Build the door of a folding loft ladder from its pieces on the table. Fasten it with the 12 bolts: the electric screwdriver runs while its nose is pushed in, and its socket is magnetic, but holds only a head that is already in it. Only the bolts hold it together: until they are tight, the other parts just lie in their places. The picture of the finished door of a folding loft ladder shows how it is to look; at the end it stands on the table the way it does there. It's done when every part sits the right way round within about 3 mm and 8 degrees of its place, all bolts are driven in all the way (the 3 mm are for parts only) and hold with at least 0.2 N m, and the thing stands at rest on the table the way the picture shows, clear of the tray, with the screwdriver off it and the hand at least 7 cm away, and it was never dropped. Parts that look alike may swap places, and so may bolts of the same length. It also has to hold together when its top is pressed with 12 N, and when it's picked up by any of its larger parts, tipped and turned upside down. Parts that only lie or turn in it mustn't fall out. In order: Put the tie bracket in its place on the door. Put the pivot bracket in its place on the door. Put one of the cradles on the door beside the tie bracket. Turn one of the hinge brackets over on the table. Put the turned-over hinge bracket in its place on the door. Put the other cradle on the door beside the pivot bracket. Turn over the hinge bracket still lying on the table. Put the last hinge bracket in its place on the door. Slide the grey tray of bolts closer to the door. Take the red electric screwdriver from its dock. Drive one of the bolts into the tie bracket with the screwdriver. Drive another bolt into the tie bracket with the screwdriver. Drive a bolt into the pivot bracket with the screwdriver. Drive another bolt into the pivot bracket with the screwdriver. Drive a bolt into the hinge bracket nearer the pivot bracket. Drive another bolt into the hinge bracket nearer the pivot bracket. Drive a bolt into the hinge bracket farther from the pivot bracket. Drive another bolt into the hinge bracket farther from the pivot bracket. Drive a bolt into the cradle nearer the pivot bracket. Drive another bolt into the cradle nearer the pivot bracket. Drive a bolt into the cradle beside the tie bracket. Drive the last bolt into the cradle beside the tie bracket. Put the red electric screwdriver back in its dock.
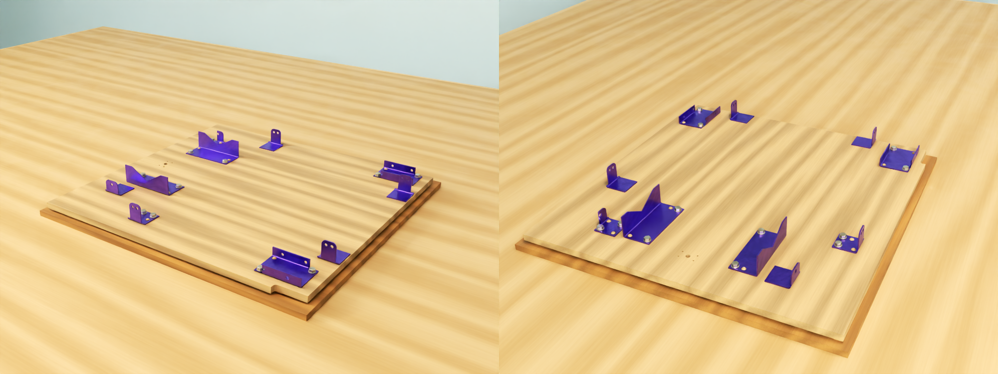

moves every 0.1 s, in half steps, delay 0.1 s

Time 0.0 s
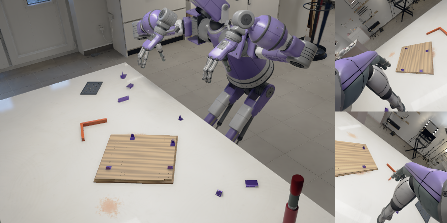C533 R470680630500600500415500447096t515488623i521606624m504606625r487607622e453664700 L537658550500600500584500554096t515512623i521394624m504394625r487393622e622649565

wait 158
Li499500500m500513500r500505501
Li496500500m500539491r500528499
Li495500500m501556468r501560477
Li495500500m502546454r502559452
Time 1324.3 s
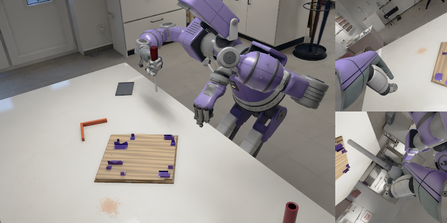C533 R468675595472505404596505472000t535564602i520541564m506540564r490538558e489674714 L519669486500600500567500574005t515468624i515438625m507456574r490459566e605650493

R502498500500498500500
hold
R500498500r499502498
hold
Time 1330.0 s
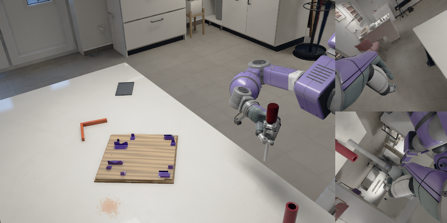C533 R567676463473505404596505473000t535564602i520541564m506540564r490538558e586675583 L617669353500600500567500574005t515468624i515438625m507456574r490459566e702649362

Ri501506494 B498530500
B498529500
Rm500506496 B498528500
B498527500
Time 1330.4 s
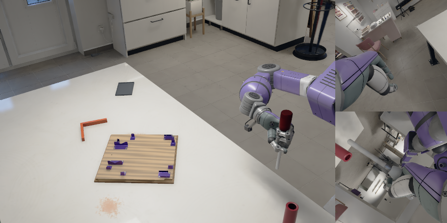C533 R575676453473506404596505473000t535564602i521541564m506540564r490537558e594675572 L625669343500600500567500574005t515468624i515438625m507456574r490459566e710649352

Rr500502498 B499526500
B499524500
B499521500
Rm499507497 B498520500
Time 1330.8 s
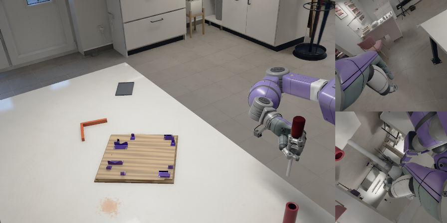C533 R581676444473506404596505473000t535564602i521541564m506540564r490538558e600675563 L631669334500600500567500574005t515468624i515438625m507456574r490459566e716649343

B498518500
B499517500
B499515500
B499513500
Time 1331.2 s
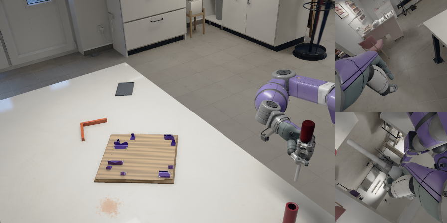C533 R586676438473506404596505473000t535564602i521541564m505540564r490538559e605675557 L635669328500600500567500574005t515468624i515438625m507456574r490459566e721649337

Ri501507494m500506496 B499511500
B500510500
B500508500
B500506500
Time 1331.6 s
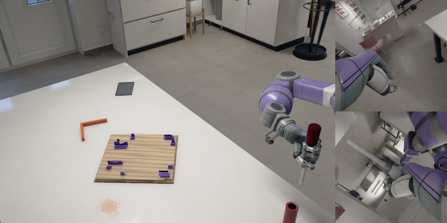C533 R588676434473506404596505473000t535564602i521541564m505540564r490538559e608675553 L638669325500600500567500574005t515468624i515438625m507456574r490459566e724649333

B499504500
Ri500507494
hold
hold
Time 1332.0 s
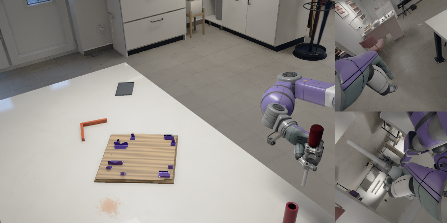C533 R589676433473506404596505473000t535564602i520541564m505540564r490538559e609675552 L639669324500600500567500574005t515468624i515438625m507456574r490459566e725649331

hold
hold
hold
hold
Ri501507494m501507496
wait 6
Rm499507496
Rr499502498
hold
hold
hold
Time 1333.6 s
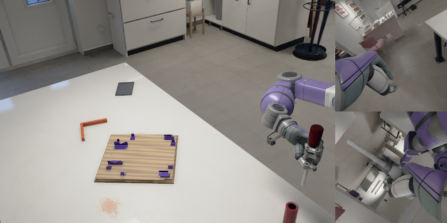C533 R589676433473506404596505473000t535564602i520541564m505540564r490538558e609675552 L639669324500600500567500574005t515468624i515438625m507456574r490459566e725649331

hold
hold
Rr500502497
hold
hold
Rm501507497
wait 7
Rm499506496
hold
R502498508r500502498
R503496520
R505496538
R506498554
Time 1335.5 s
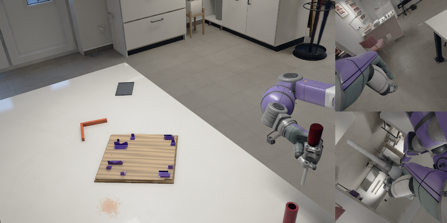C533 R589675435473505404596505473000t535564602i520541564m505540564r490538559e611678552 L639669324500600500567500574005t515468624i515438625m507456574r490459566e725649331

R508498560i501507495
R507498558
R504500544
R501502533
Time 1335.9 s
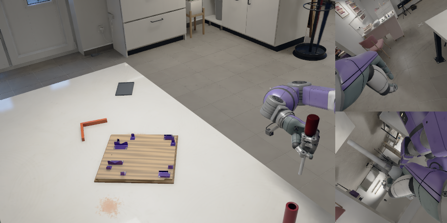C533 R591675447473505404596505473000t535564602i521541564m505540564r490538559e623688555 L639669324500600500567500574005t515468624i515438625m507456574r490459566e725649331

R500502516m501506496
Rr500502497
Ri501507494
hold
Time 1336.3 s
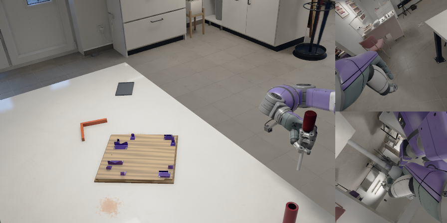C533 R591676451473506404596505473000t535564602i521541564m506540564r490538559e626691555 L639669324500600500567500574005t515468624i515438625m507456574r490459566e725649331

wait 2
B505505499
B512513499
Rm499507496 B520522498
B525527497
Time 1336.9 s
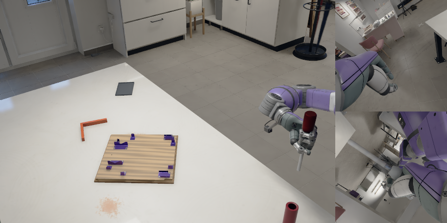C533 R591675450473505404596505473000t535564602i521541564m506540564r490538558e626691552 L638669322499600499568501574005t515468624i515438625m507456574r490459566e724649328

B527529497
B524526497
B518519498
B509509499
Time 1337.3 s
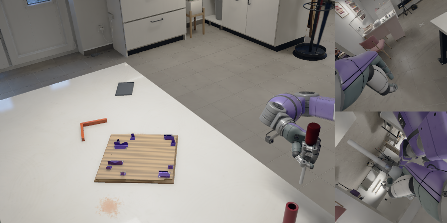C533 R587676434472506404596505472000t535564602i521541564m505540564r490538558e624690538 L634669306500600500568500573005t515468624i515438625m507456574r490459566e721649313

hold
hold
hold
Rr499502498
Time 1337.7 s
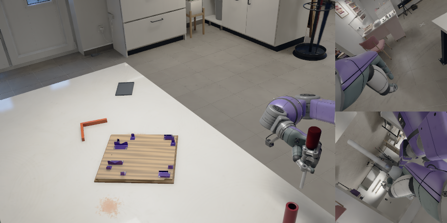C533 R587676432472506404596505472000t535564602i521541564m505540564r490538558e623690534 L633669303500600500568500573005t515468624i515438625m507456574r490459566e720649309

hold
hold
hold
Rm501506496
hold
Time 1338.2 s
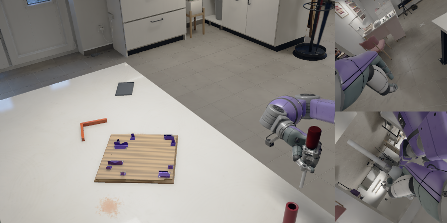C533 R587676431472506404596505472000t535564602i521541564m505540564r490538559e623690535 L633669303500600500568500573005t515468624i515438625m507456574r490459566e720649310

hold
Ri500506493
Rr500502498
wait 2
Ri501507494
Rm499507497
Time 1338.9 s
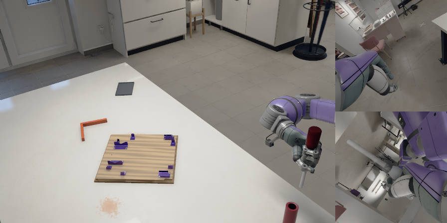C533 R587676431472506404596505472000t535564602i520541564m506540564r490538559e623690535 L633669303500600500568500573005t515468624i515438625m507456574r490459566e720649310

hold
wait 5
Rr500502497
Rm501507497
hold
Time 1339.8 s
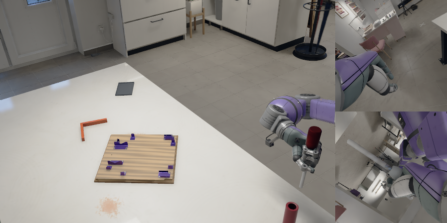C533 R587676431472506404596505472000t535564602i520541564m505540564r490538558e623690535 L633669303500600500568500573005t515468624i515438625m507456574r490459566e720649310

Ri501507495
hold
hold
hold
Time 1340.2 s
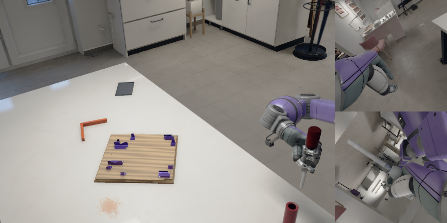C533 R587676431472506404596505472000t535564602i521541564m505540564r490538558e623690535 L633669303500600500568500573005t515468624i515438625m507456574r490459566e720649310

hold
Rm499506496r500502498
hold
R502502500
R504504499
R501512498
R499518494
R492524494
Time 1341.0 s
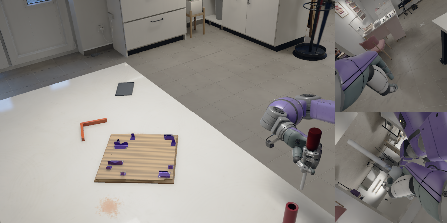C533 R587677431472506404596505472000t535564602i521541564m505540564r490538558e624691534 L633669303500600500568500573005t515468624i515438625m507456574r490459566e720649310

R488524493i500507494
R488520493
R492512494
R497506497
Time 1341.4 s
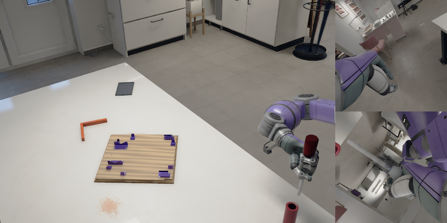C533 R585682429472505404596505472000t535564602i520541564m505540564r490538558e623691534 L633669303500600500568500573005t515468624i515438625m507456574r490459566e720649310

Rm501506496
hold
hold
Ri501507494r499502498
hold
Rm500507497
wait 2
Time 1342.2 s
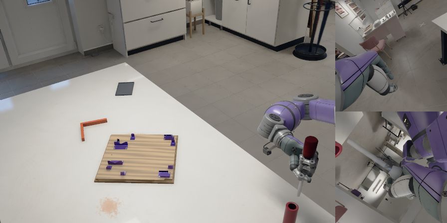C533 R585683429472506404596505472000t535564602i520541564m506540564r490538558e622691534 L633669303500600500568500573005t515468624i515438625m507456574r490459566e720649310

hold
Ri501507494
hold
Rm499506497r500502498
hold
hold
hold
hold
hold
Rm500506496
Rr500502498
hold
hold
Rm501506497
hold
hold
hold
Ri501507494
hold
hold
hold
Rm499506497
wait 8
Rm501506496
hold
hold
R498500499
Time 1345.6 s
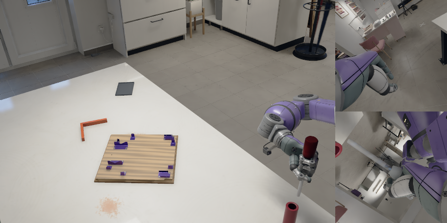C533 R585683429472506404596505472000t535564602i521541564m506540564r490538559e622691534 L633669303500600500568500573005t515468624i515438625m507456574r490459566e720649310

R494500493
R489498486
R481498480
R476500475i501507495m499506497r500502497
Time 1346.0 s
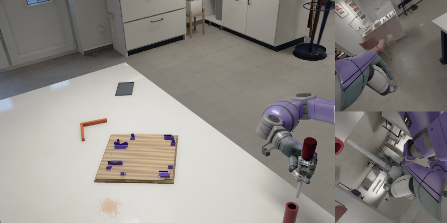C533 R583683427472506404596505472000t535564602i521541564m506540564r490538558e620690534 L633669303500600500568500573005t515468624i515438625m507456574r490459566e720649310

R478504476
R483512481
R492528492
R497544497502500500500
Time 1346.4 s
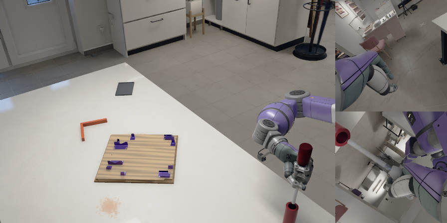C533 R579685423472506404596505472000t535564602i521541564m505540564r490538558e613685532 L633669303500600500568500573005t515468624i515438625m507456574r490459566e720649310

R500556500
R500566500r499502498
R500570500
R500566500
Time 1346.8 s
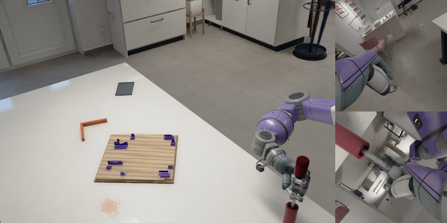C533 R579697422472506404596505472000t535564602i521541564m505540564r490538558e614688532 L633669303500600500568500573005t515468624i515438625m507456574r490459566e720649310

R500558500i500507494
R500546500m501506497
R500532500
R500520500r500502498
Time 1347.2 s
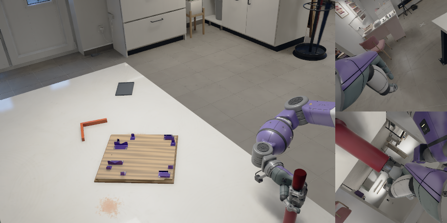C533 R579709422472506404596505472000t535564602i520541564m506540564r490538558e615692530 L633669303500600500568500573005t515468624i515438625m507456574r490459566e720649310

hold
R500502500
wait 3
Rm499506496
R500502500
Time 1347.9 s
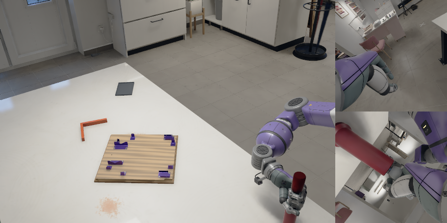C533 R579710422472506404596505472000t535564602i520541564m506540564r490538559e615693530 L633669303500600500568500573005t515468624i515438625m507456574r490459566e720649310

R500504500i501507494
R500506500
R500510498
R500510498e496500499
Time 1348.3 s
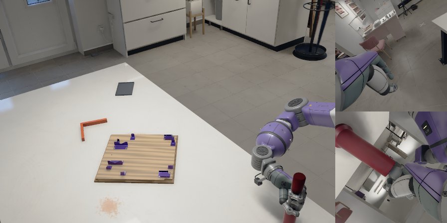C533 R579712422472506404596505472000t535564602i520541564m505540564r490538559e615694530 L633669303500600500568500573005t515468624i515438625m507456574r490459566e720649310

R500508500
R500498500
hold
Rm501506497
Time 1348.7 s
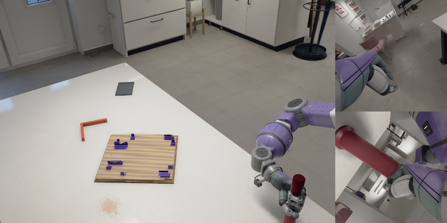C533 R579713422472506404596505472000t535564602i520541564m505540564r490538558e615694530 L633669303500600500568500573005t515468624i515438625m507456574r490459566e719650310

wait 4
R502500501
R502502501
R500502500i501506494
R500504500m499506497
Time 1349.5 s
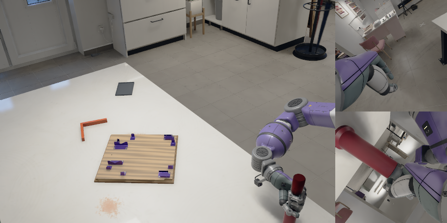C533 R579713422472506404596505472000t535564602i520541564m506540564r490538559e615694530 L633669303500600500568500573005t515468624i515438625m507456574r490459566e719650310

R500506500
R500506500r500502497
R500504500
hold
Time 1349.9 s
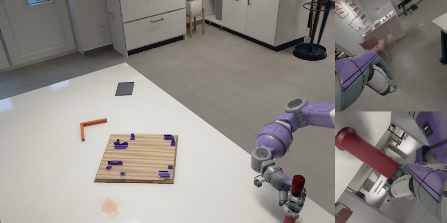C533 R579714423472506404596505473000t535564602i521541564m505540564r490538558e615694529 L633669303500600500568500573005t515468624i515438625m507456574r490459566e719650310

hold
Ri501507495r500502498
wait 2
R501502498498500500500i500500501m501500500r500500501
Rt499493507i499495515m500500505r500499502
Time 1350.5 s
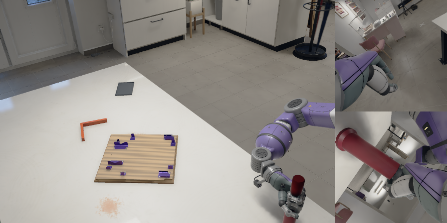C533 R579714423472506404596505473000t535564602i521541564m505540564r490538558e615694529 L633669303500600500568500573005t515468624i515438625m507456574r490459566e719650310

Rt496474520i500504544m500504532r500495515
Rt489450524i502536559m499528554r498516550
R498500499t483437514i502566545m499559553r497553561
Rt486458505i501554519r496567545
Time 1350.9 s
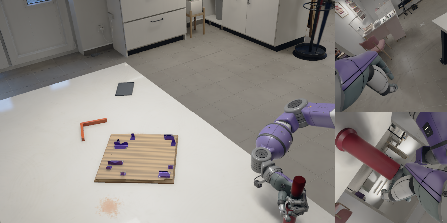C533 R579714422473506404596505473010t529529625i522557620m505551609r490538594e615695529 L633669303500600500568500573005t515468624i515438625m507456574r490459566e719650310

Rt490471496i499531499r499550514
R498502499500500500500t495486496i499512496m500517499
Rm500511499r501512497
hold
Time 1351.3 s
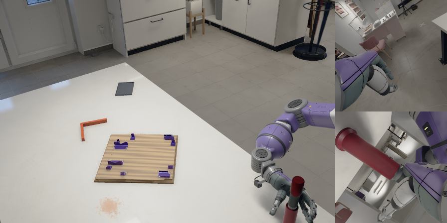C533 R579714422472506404596505473096t516490624i521601626m504601626r488599623e615695529 L633669303500600500568500573005t515468624i515438625m507456574r490459566e719650310

R500500502
R501500506m500501500
R503498514
R506496525
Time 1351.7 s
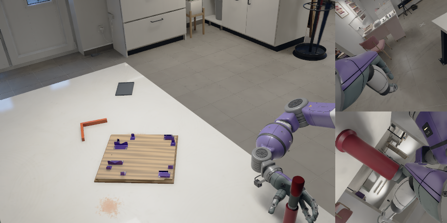C533 R579714423472506404596505473096t515488623i521602626m504606625r488606621e615694530 L633669303500600500568500573005t515468624i515438625m507456574r490459566e719650310

R511496540500500500500
R515496554
R519494563
R520492569
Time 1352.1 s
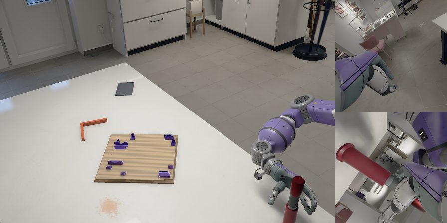C533 R581713433472506404596505472096t515488623i521602626m504606625r488606621e622693533 L633669303500600500568500573005t515468624i515438625m507456574r490459566e720650310

R521486573
R522474575500500500500
R521464573
R519458565
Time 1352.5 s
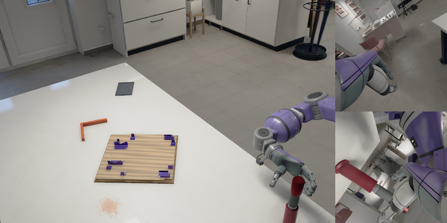C533 R586709448472506404596505472096t515488623i521602626m504606625r488606621e635692537 L633669303500600500568500573005t515468624i515438625m507456574r490459566e720650310

R516462552
R510472535
R506482519
R502492508
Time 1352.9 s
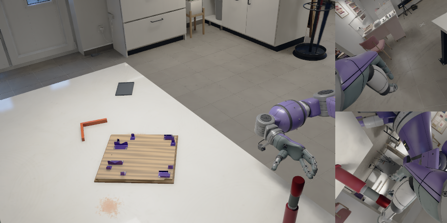C533 R589702458472507404596505472096t515488623i521602626m504606625r488606621e644690538 L633669303500600500568500573005t515468624i515438625m507456574r490459566e720650310

hold
hold
hold
hold
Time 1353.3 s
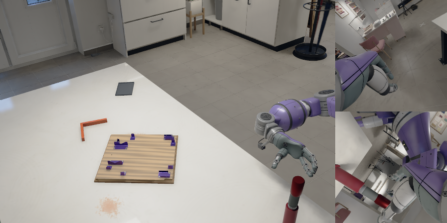C533 R589702459472506404596505472096t515488623i521602626m504606625r488606621e645690539 L633669303500600500568500573005t515468624i515438625m507456574r490459566e719650310

hold
hold
hold
hold
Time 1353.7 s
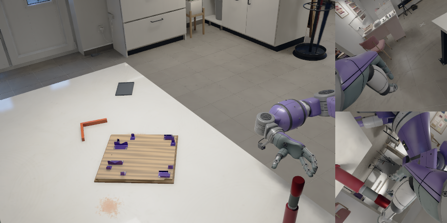C533 R589702459472506404596505472096t515488623i521602626m504606625r488606621e645690539 L633669303500600500568500573005t515468624i515438625m507456574r490459566e719650310

done
